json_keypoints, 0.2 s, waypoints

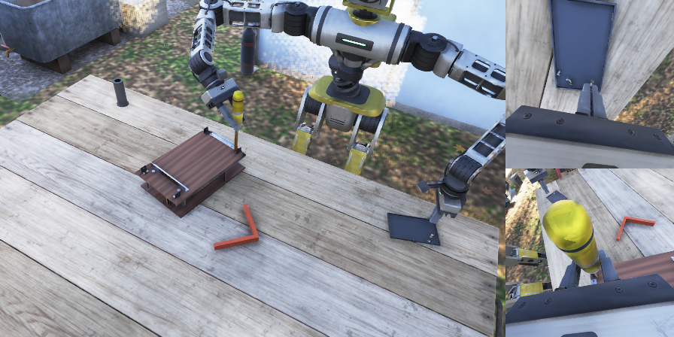R 434 -239 211, 21 74 -64, 96 -26 0, 33. L 365 412 43, 0 0 -100, -98 -17 0, 2. Base. Camera 1273 182 921, -66 -28 -70, -44 90 6
{"right": {"points": [409.0, -328.2, 287.2, 408.0, -232.0, 210.6, 459.3, -246.0, 210.9]}, "left": {"points": [364.5, 411.9, 162.6, 353.8, 410.0, 42.6, 375.2, 413.8, 42.6]}, "base": [0.0, 0.0, 0.000]}

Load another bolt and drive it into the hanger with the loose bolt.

{"right": {"points": [409.8, -327.7, 288.2, 413.5, -232.8, 211.7, 455.6, -244.3, 211.9]}, "left": {"points": [364.6, 411.9, 162.6, 354.8, 410.1, 42.6, 374.5, 413.6, 42.6]}}
